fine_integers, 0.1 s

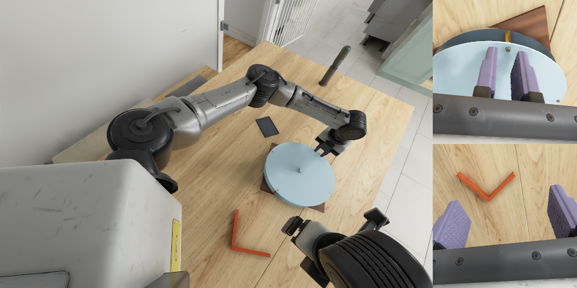R 363 38 274, 13 11 -98, 64 -77 0, 94. L 622 346 82, 0 0 -100, 54 -84 0, 20. Base. Camera 165 66 686, 4 49 -87, 100 -8 0
36260,3806,27403,-28845,-10502,-2560,9400,62226,34557,8182,30134,8787,16,1952,0,0,0

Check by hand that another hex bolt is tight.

36216,3806,27383,-28847,-10502,-2556,9400,58403,35008,9036,30887,5573,10,2401,-2,-4,-2
